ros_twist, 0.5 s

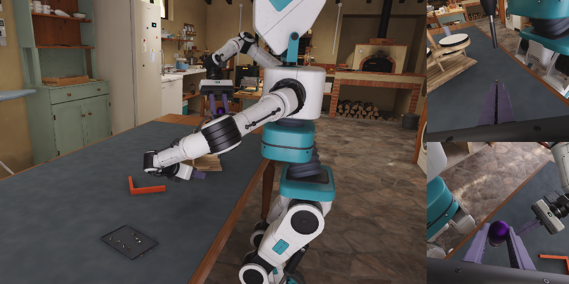R 292 116 1044, -32 51 -80, 85 53 0, 35. L 338 200 841, -34 -83 -45, -92 38 1, 2. Base. Camera -5 1240 1311, 27 -92 -29, -96 -29 4

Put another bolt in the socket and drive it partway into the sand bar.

right_twist: {linear: {x: 0.000, y: 0.000, z: 0.000}, angular: {x: 0.00, y: 0.00, z: 0.00}}
right_gripper: {position: 0.025}
left_twist: {linear: {x: -0.061, y: -0.135, z: 0.029}, angular: {x: -0.33, y: 0.16, z: -0.33}}
left_gripper: {position: 0.000}
cmd_vel: {linear: {x: 0.000, y: 0.000}, angular: {z: 0.000}}
